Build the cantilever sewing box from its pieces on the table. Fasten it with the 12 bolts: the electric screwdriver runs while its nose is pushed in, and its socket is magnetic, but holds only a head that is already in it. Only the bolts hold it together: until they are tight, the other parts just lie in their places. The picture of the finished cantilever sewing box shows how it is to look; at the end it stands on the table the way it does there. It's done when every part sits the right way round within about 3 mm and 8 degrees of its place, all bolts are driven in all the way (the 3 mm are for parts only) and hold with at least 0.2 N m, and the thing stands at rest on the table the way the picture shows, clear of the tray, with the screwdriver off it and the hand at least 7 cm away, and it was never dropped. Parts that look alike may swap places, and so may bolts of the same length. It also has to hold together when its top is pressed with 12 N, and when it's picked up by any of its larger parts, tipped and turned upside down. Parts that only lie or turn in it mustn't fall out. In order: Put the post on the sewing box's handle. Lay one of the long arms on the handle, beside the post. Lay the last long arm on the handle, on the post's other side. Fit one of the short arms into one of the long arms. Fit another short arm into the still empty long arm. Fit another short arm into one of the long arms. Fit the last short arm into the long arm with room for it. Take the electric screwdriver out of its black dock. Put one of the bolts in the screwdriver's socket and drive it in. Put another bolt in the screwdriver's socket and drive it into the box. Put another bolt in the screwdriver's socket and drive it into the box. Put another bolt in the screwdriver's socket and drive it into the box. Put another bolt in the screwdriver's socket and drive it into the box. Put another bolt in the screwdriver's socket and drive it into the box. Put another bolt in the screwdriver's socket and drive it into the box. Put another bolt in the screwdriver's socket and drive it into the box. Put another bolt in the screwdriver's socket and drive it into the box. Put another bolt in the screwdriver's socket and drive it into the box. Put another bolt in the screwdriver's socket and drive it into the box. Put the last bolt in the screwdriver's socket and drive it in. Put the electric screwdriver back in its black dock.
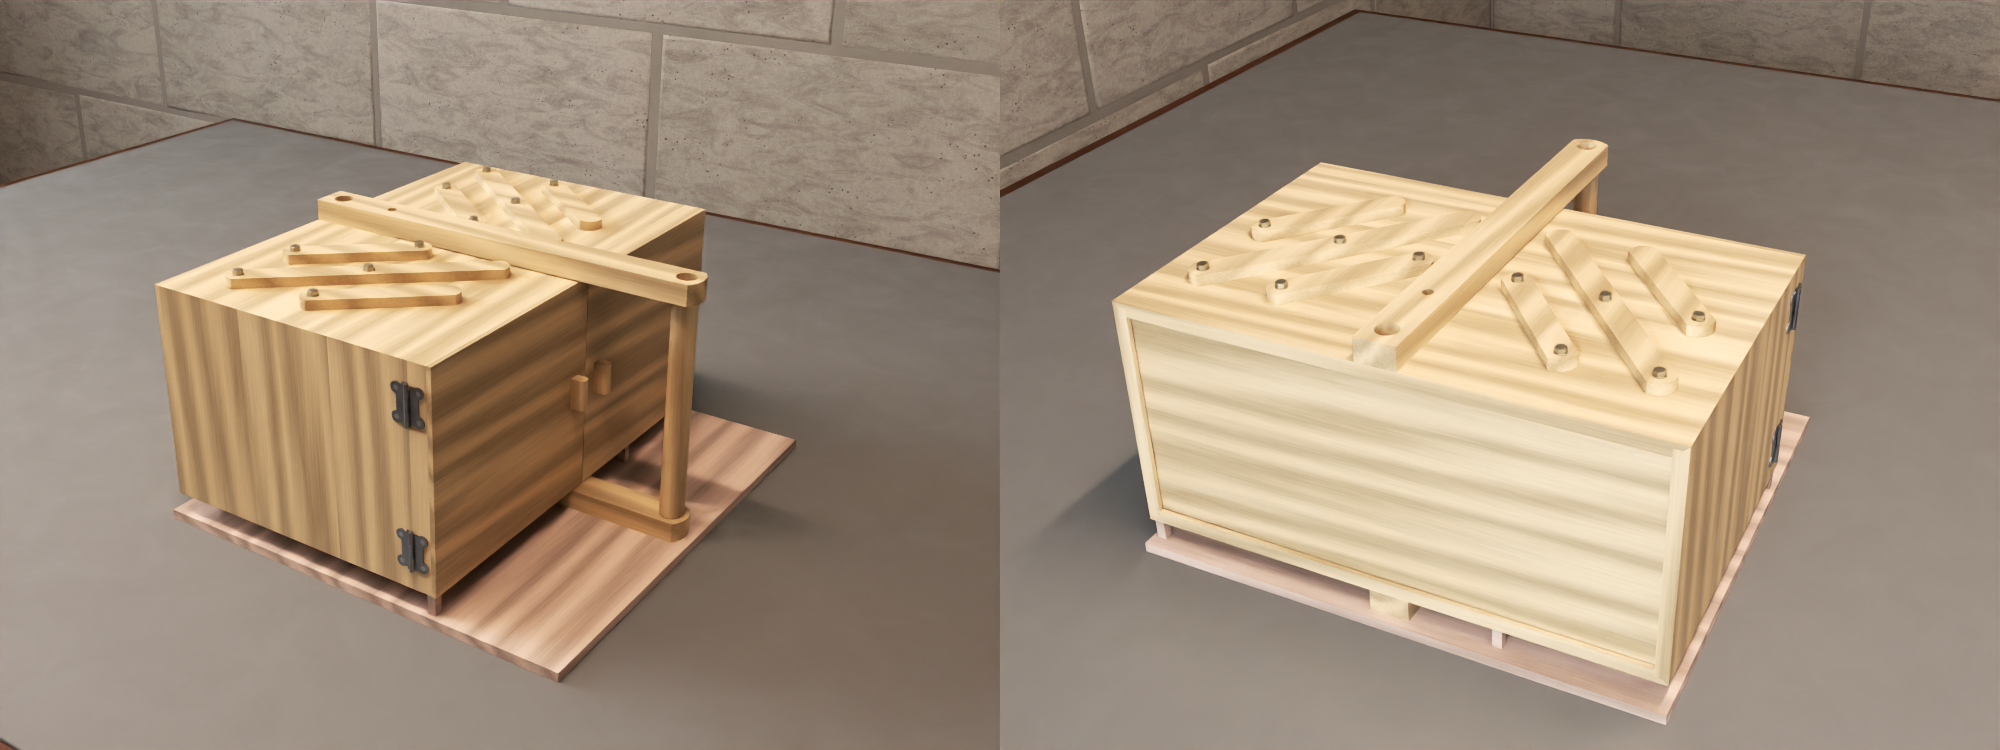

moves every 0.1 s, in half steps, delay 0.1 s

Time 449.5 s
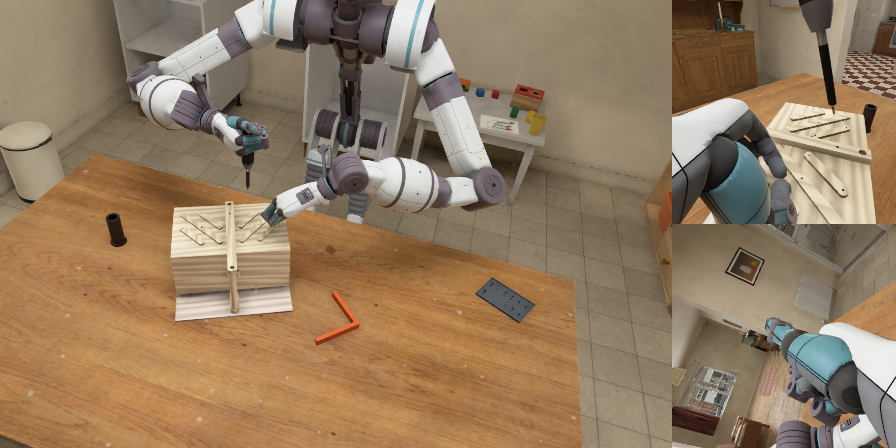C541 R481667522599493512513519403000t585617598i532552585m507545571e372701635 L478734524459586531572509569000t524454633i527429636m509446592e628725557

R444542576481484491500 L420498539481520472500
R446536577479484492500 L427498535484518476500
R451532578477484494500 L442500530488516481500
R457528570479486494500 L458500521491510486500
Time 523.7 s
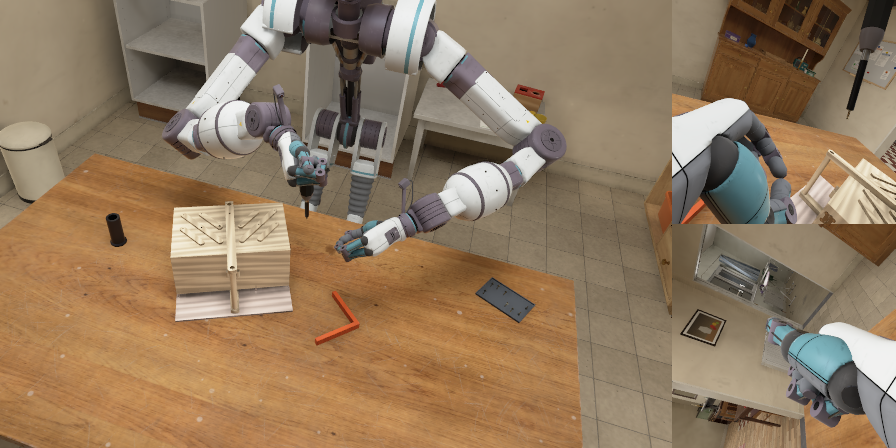C541 R516658472595499468470527409000t584617598i532550582m507544570e407712587 L522731496419554523535512593000t524454633i527430635m509445592e668697574

R406500541502486499500e404456569 L432496525480516470500
R410498547499486498500e410456576 L434496524480516470500
R412500554498486499500 L434498524482516470500
R418502561496486499500 L435498526482516470500
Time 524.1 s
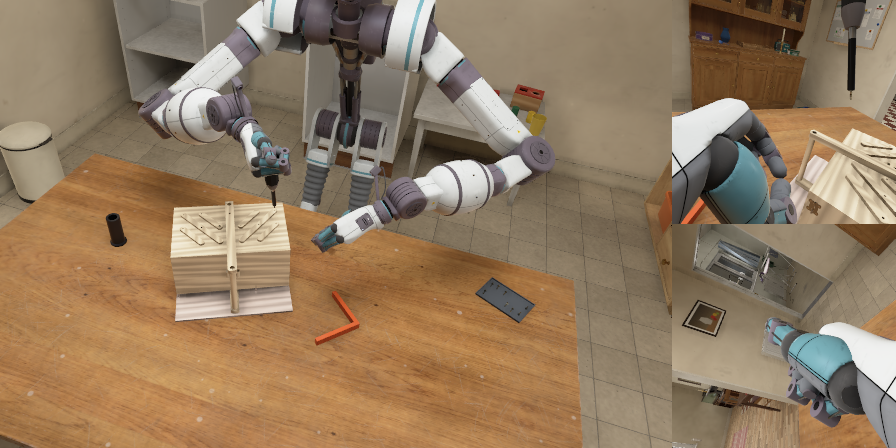C541 R497658481597498476477530407000t584617598i532550582m507544570e389705601 L509732501435572524548515586000t524454633i527430635m509445592e658704566

R421510564493486498500 L433500527483518472500
R422518566491486499500 L431500527483518472500
R424528565489486499500 L431500527482518470500
R428534566487488498500 L431500527480516470500
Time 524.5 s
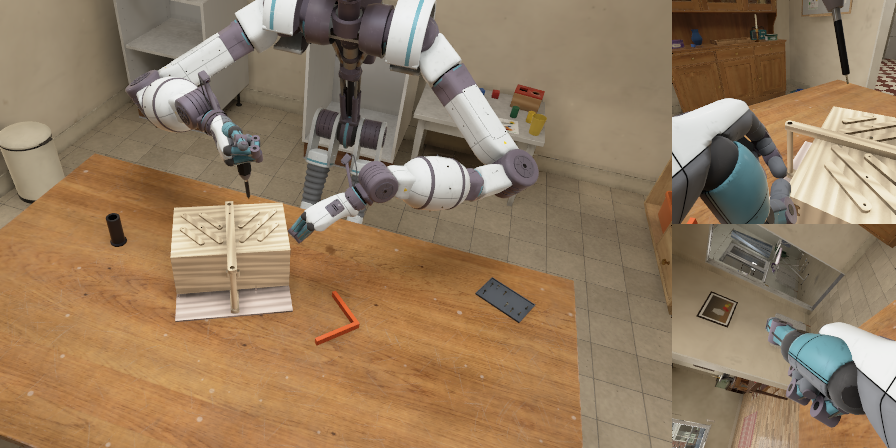C541 R480660494599495484486526404000t584617598i532550582m507544570e376700620 L496732506454586521561514578000t524454633i527430635m509445592e644709555

R435540566487488498500 L431500527480516470500
R438544569485488498500 L430500526482516470500e405498437
R440544571483488499500 L430498526482518470500
R438546571483488499500 L430498526482516470500
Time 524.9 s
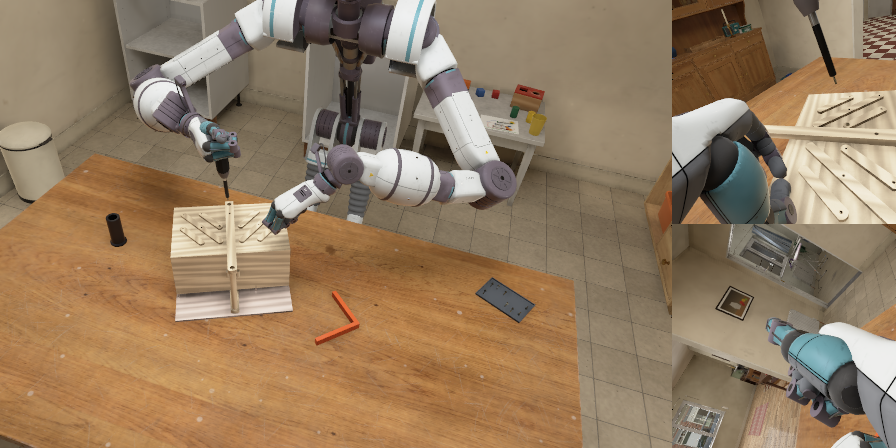C541 R466667508599493492494517402000t584617598i532550582m507544570e374706639 L482733512475596513572510569000t524454633i527430635m509445592e626711543

R441544573481488500500 L431500527486512475500
R442542576481490500500 L435500526490506482500
R448542570482490501500 L439504525497498490500
R456540560484492501500 L441506524504490499500
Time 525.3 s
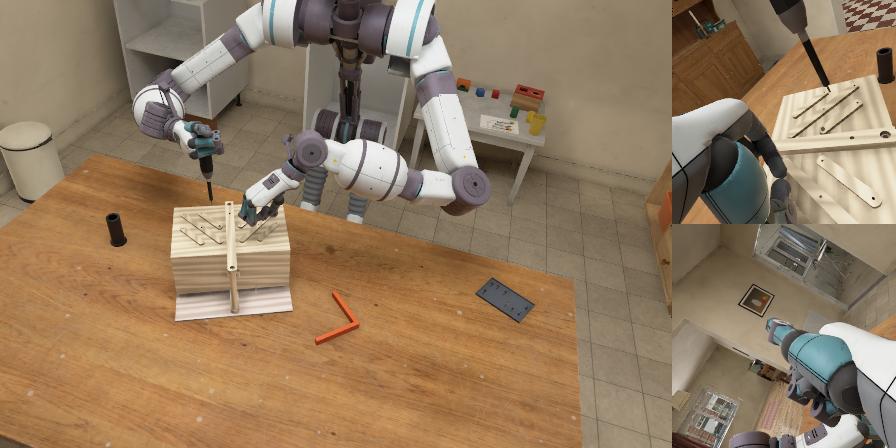C541 R454675524600491500500504400000t584617598i532550582m507544570e379717657 L469733516493600505579503561000t524454633i527430635m509445592e605711534

R467536543487492500500 L441506525510480505500e436526503
R479534527492494500500 L442504522514474512500
R490526514494496502500 L445500519515474514500
R497520505 L453504518512478513500
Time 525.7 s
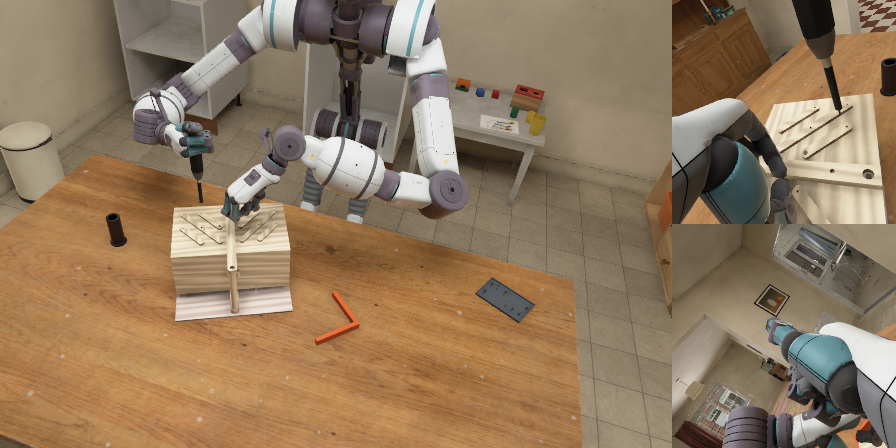C541 R447682534600491504504495400000t584617598i532550582m507544570e385724666 L456734521489599510571501571000t524454633i527430635m509445592e592716534

L465504515509484510500
R502504499 L476502510507488508500
L487500506
hold
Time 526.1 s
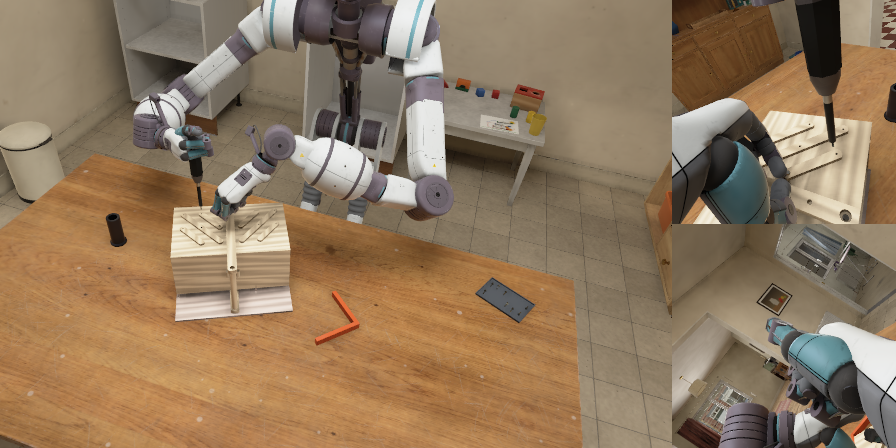C541 R446685534599491505505494400000t584617598i532550582m507544570e387726667 L448735525480597516561499579000t524454633i527430635m509445592e585721537

hold
hold
hold
L500500500
hold
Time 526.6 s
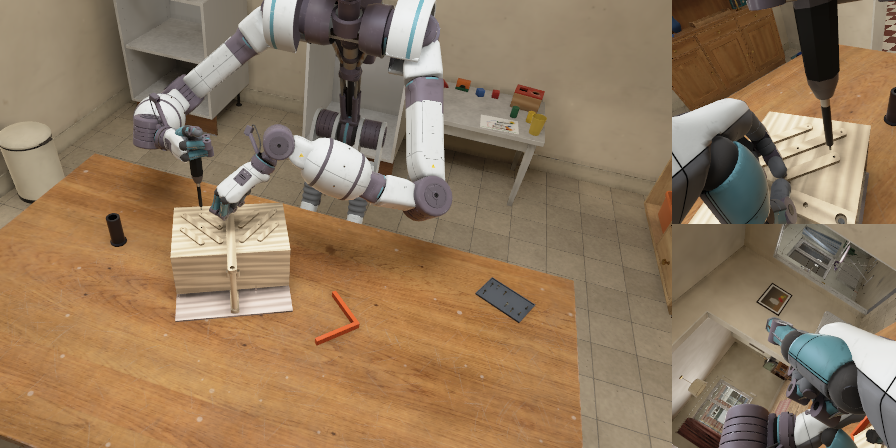C541 R446685534599491505505494400000t584617598i532550582m507544570e387726667 L448735525480597516561500580000t524454633i527430635m509445592e584722538

hold
hold
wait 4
R501502502
R499508502
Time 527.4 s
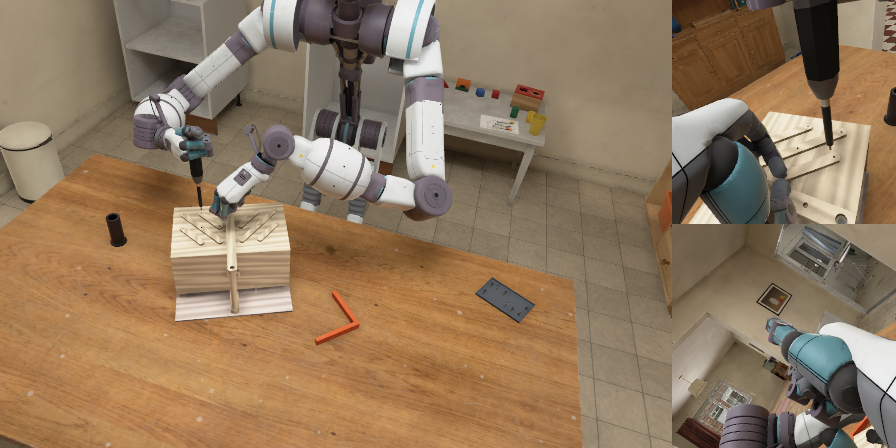C541 R446685534599492505505494400000t584617598i532550582m507544570e387726667 L448735525480597516561500580000t524454633i527430635m509445592e584722538

R499512502
R499514504
R499514504
R499512504
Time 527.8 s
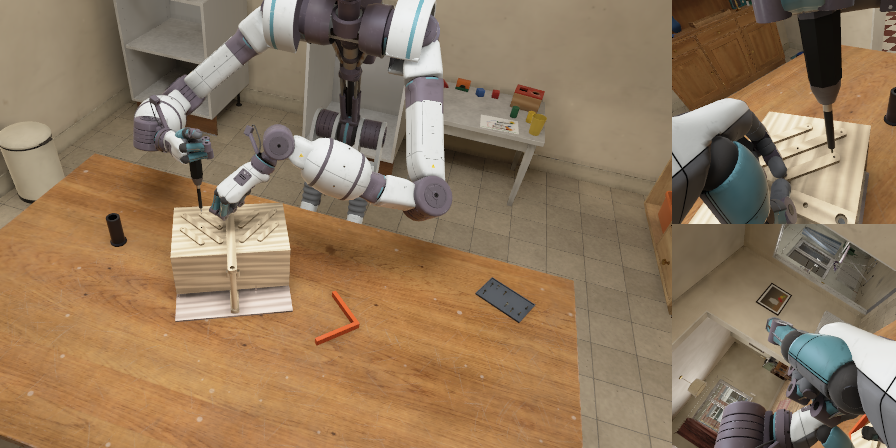C541 R446687535599492505505494400000t584617598i532550582m507544570e388727668 L448735525480597516561500580000t524454633i527430635m509445592e584722538

R501508502
R502506499
R502504499
R500502500
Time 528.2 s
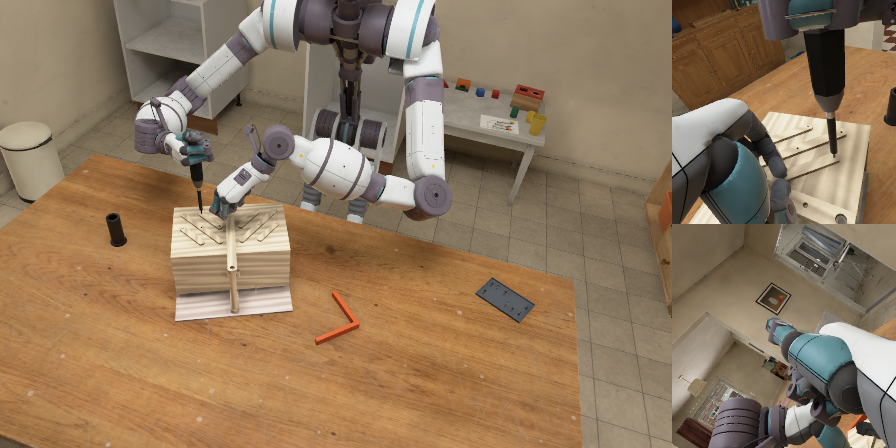C541 R446690535599491505505494400000t584617598i532550582m507544570e389728668 L448735525480597516561500580000t524454633i527430635m509445592e584722538

hold
R501500502
hold
hold
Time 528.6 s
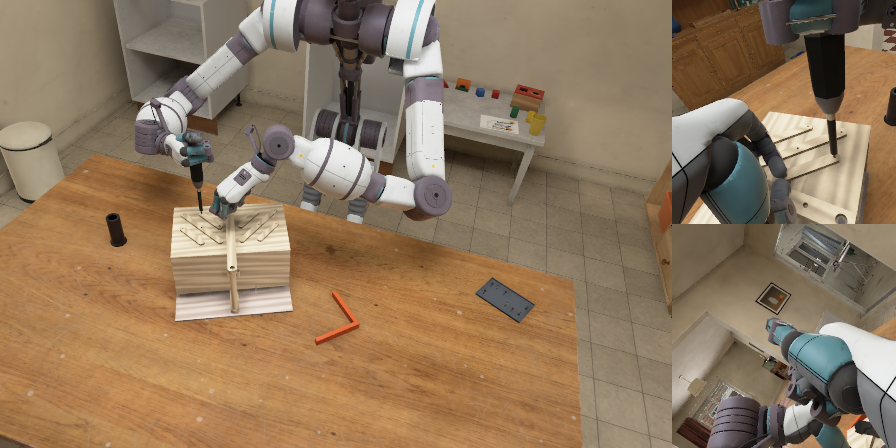C541 R446690535599492505505494400000t584617598i532550582m507544570e389728669 L448735525480597516561500580000t524454633i527430635m509445592e584722538

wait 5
R500500500
R500504500
R500506500
R500506500
R500506500
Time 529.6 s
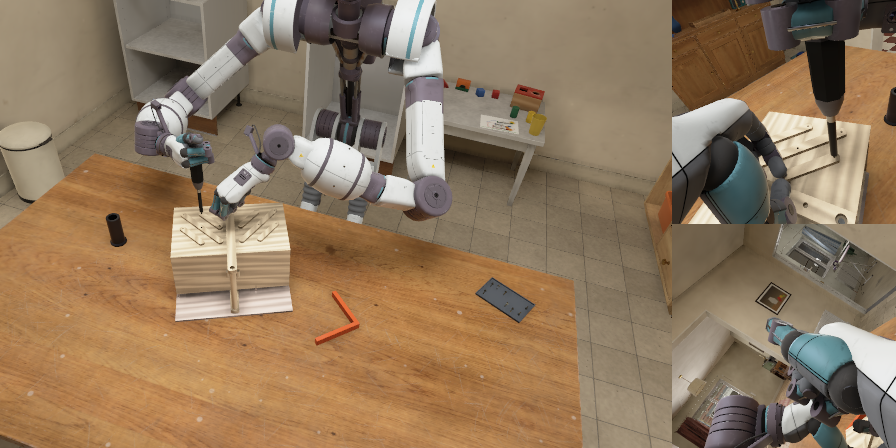C541 R446691535599492505505494400000t584617598i532550582m507544570e389728669 L448735525480597516561500580000t524454633i527430635m509445592e584722538

R500506500
R500506500
L500500500500498500500
hold
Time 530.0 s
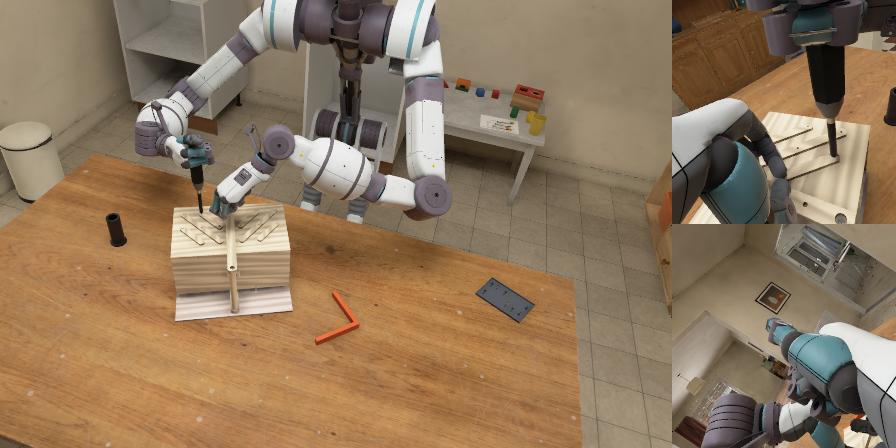C541 R446692535600493505505493400000t584617598i532550582m507544570e390729669 L448735525479597516561500580000t524454633i527430635m509445592e584722538

hold
hold
R500504500e528528496
R500506500
hold
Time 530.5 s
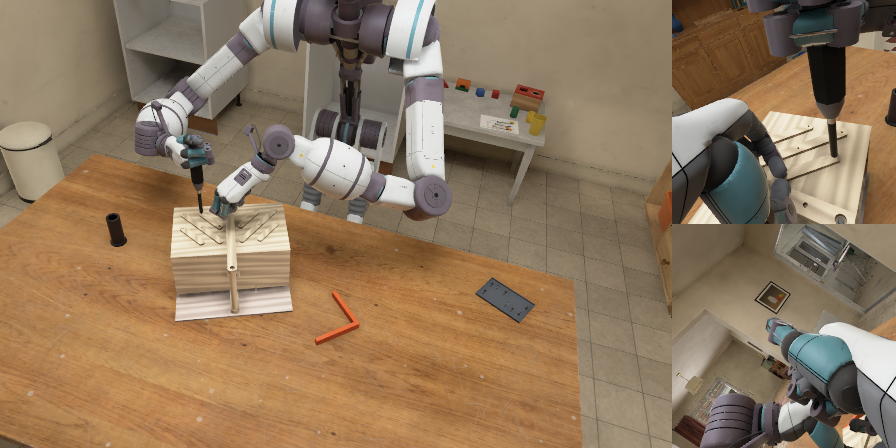C541 R446692535600493505505493400000t584617598i532550582m507544570e391730668 L448735525479597516560500580000t524454633i527430635m509445592e584722538

hold
R498506499
hold
L510498499500504500500
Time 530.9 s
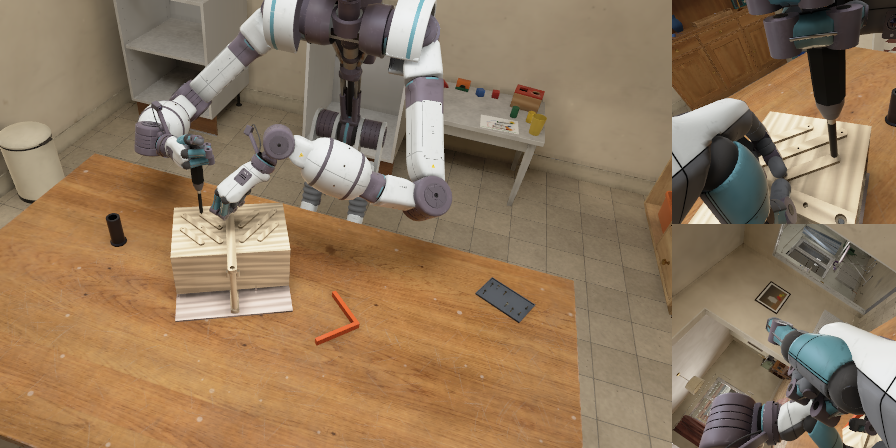C541 R446693535600493505505493400000t584617598i532550582m507544570e393732668 L448735525479597516560500580000t524454633i527430635m509445592e584722538

R500506500 L524496497498508501500
L546490492498516501500
L564488491498520501500e577472491
L584484489498526501500
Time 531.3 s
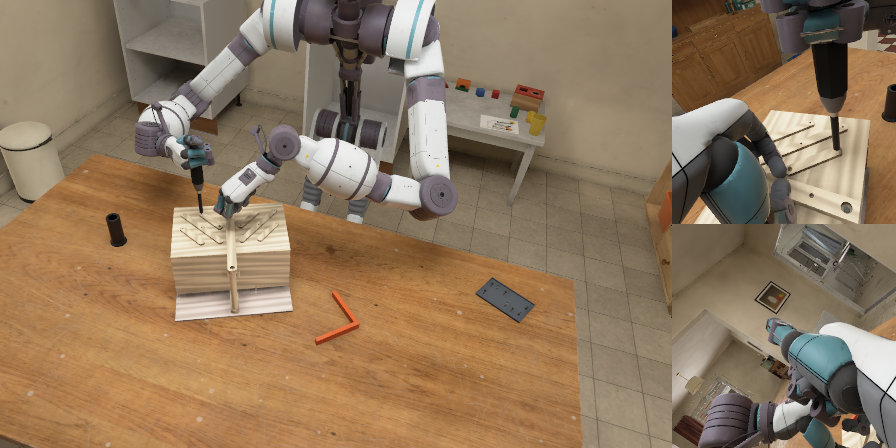C541 R446693536600493505505493400000t584617598i532550582m507544570e393732668 L452734525480597516565501576000t524454633i527430635m509445592e590721538

R499506498 L599486488498528501500
L605484489498528501500
L606484491500526500500
L605482489500524500500
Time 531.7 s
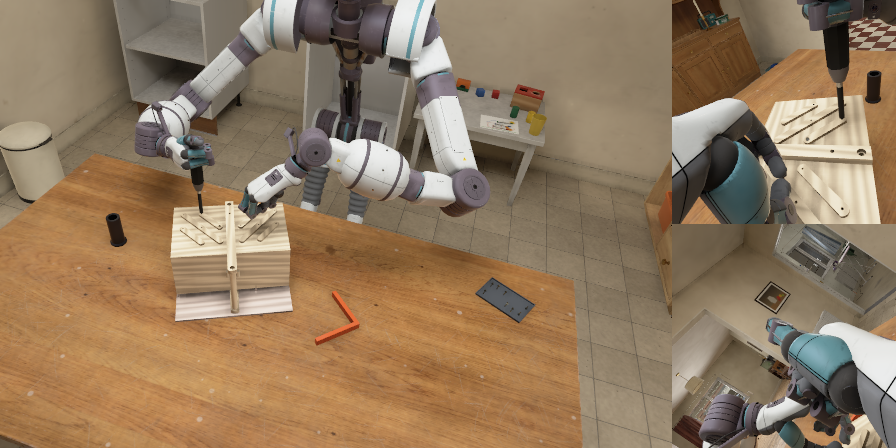C541 R446693535600493505505493400000t584617598i532550582m507544570e393732668 L471731523483597517578503563000t524454633i527430635m509445592e612713538

R498506499 L605480489500524500500
L605482489499524498500
R499506498 L605486489499522498500
L607490488500522500500e601438536
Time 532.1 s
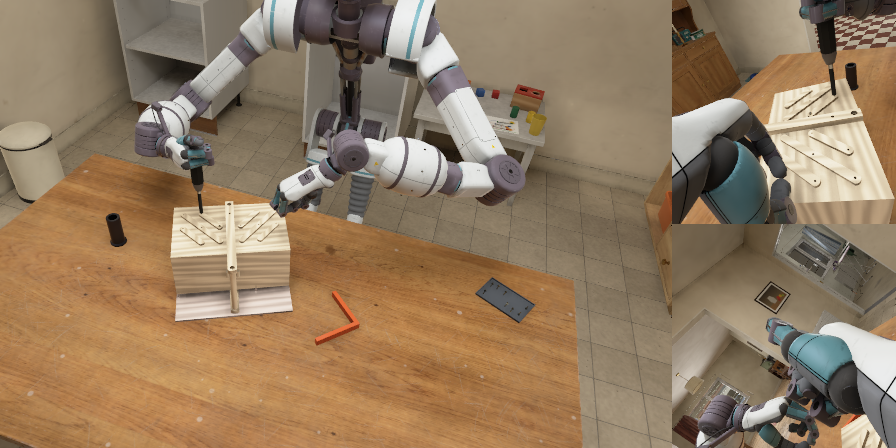C541 R446693535600493505505493400000t584617598i532550582m507544570e393732668 L493727521486597517587504549000t524454633i527430635m509445592e634703542

R500506500 L609490486500520500500
L607492488500520500500
L604496491500520500500
R498506499 L605498489500520500500
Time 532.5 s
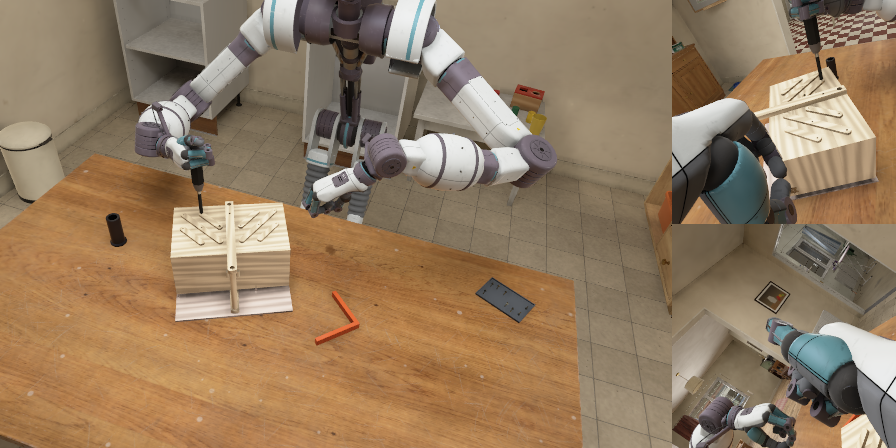C541 R446693535600493505505493400000t584617598i532550582m507544570e393732668 L515725519488598518593505536000t524454633i527430635m509445592e653691551

L605500487500520500500
L609502486499520498500
R499506498 L609502486499520498500
L609504487499520498500
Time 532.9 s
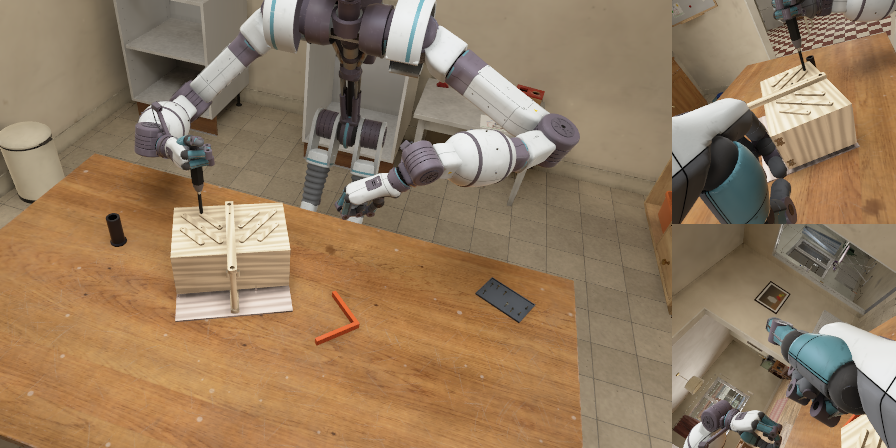C541 R446693535600493505505493400000t584617598i532550582m507544570e393732668 L537724516491598518597505522000t524454633i527430635m509445592e668680562

L607504488500520500500
R500508500 L608504490500520500500
L608500490499518498500
L608502490499518498500
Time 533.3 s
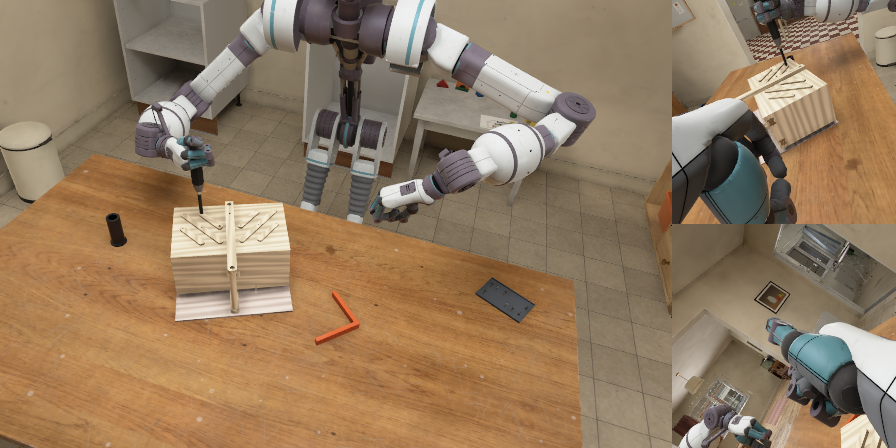C541 R446694535600493505505493400000t584617598i532550582m507544570e393732668 L559725514492598517599506508000t524454633i527430635m509445592e678668572

L607502488499520498500
R498506499 L605508489499520498500
L603514487499520498500
L603522487499520498500
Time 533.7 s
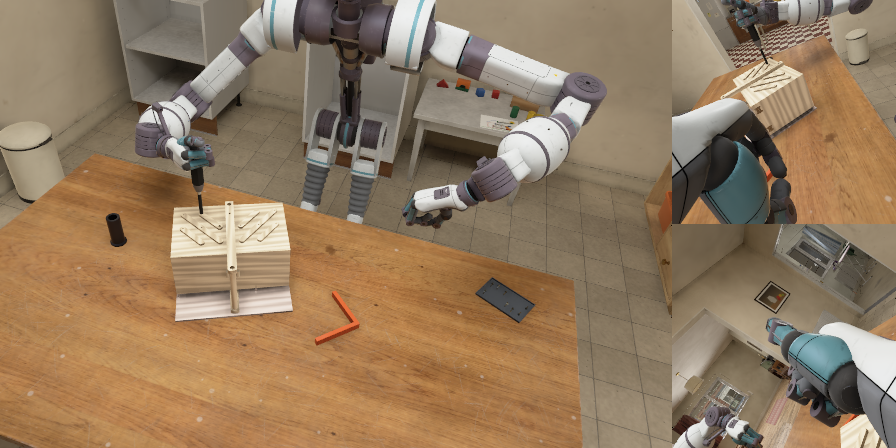C541 R446694535600494505505493400000t584617598i532550582m507544570e393732668 L581725512495599516600506495000t524454633i527430635m509445592e684657579

R499508498 L602528485499520498500
L604534485499520498500
R499506498 L603538487499522498500
L597544489499522498500
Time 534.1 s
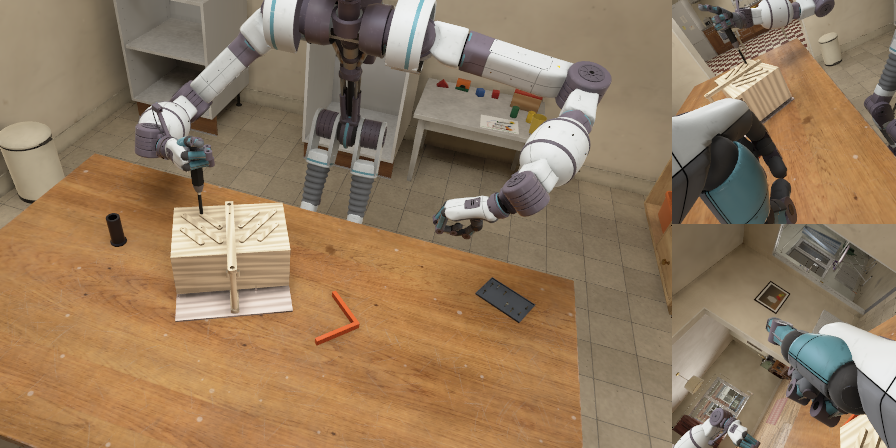C541 R446694535600493505505493400000t584617598i532550582m507544570e393732668 L602730510497599515598506481000t524454633i527430635m509445592e686651583

Ri500502495 L589550491499520498500
Ri500502495 L583558491499520498500
R498506501 L581564492499520496500
L579572492497520497500
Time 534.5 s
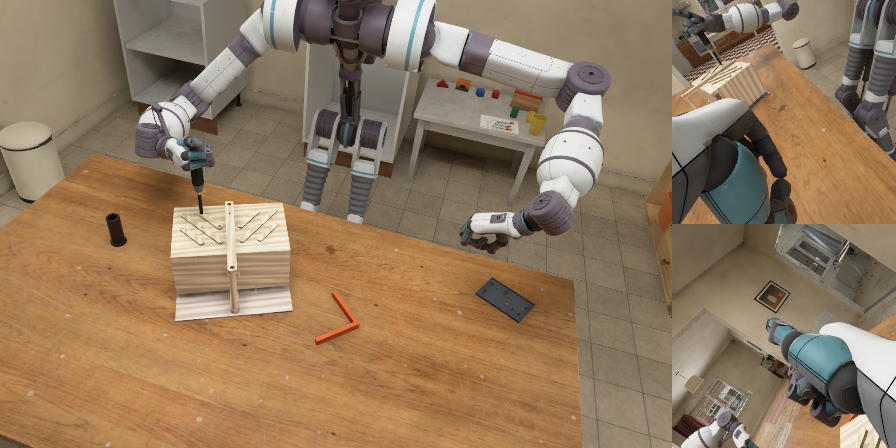C541 R446694535600494506505493400000t584617598i532550581m507544570e393732668 L621740508499599514594506467000t524454633i527430635m509445592e686653583

L575578494498520499500e491530486
L571584493499520498500
L567586492499520496500
L559586494497518497500
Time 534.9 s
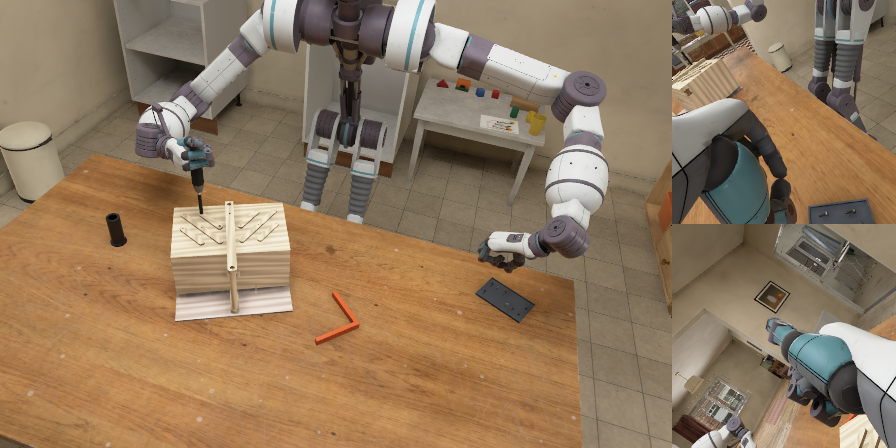C541 R446694536600494505505493400000t584617598i532549581m507544570e393733668 L637755506500599513589506454000t524454633i527430635m509445592e684660580

L551586497497518497500
L541576498499514498500
L530562497499510498500
L518544499499508496500
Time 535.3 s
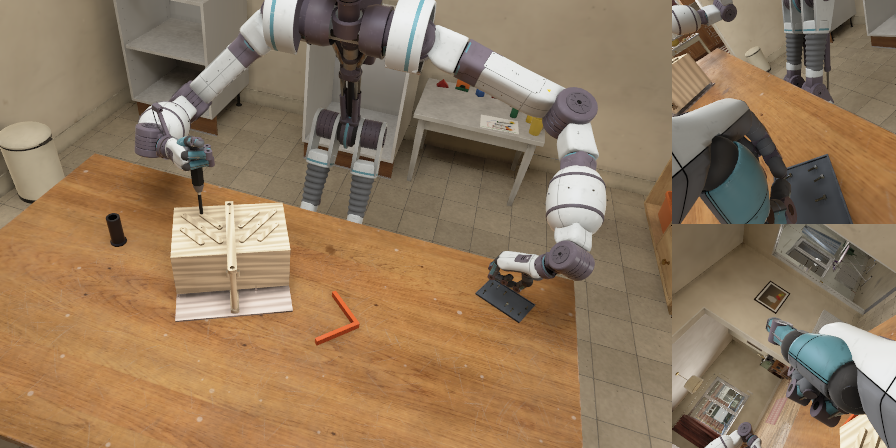C541 R446694535600494505505493400000t584617598i532549581m507544570e393732668 L648771505502599511583505444000t524454633i527430635m509445592e681670577

L508528500
L502512499
hold
R499508498 L499500498500500500500
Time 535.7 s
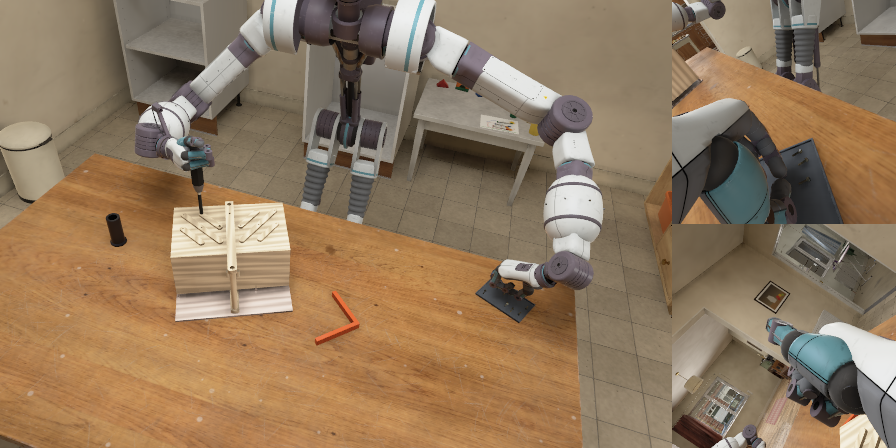C541 R446694535600494505505493400000t584617598i532549581m507544570e393732668 L651778505503599511581504441000t524454633i527430635m509445592e679674576

hold
hold
hold
hold
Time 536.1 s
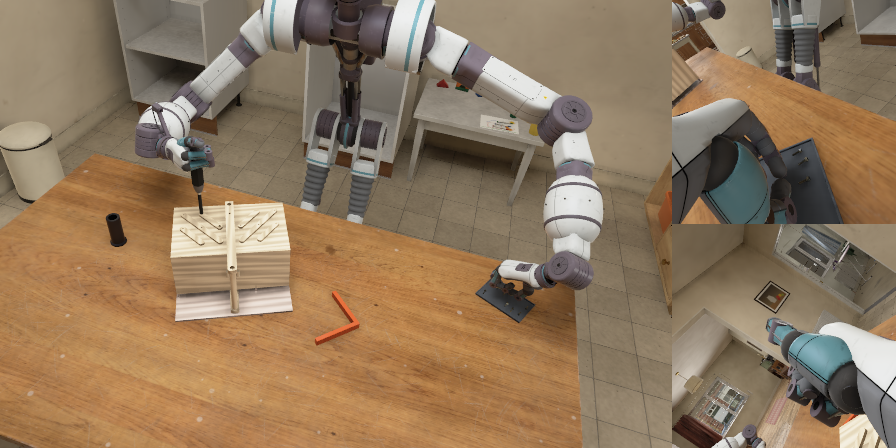C541 R446694535600494505505493400000t584617598i532549581m507544570e393733668 L651778505503599511581504441000t524454633i527430635m509445592e679674576

hold
hold
hold
hold
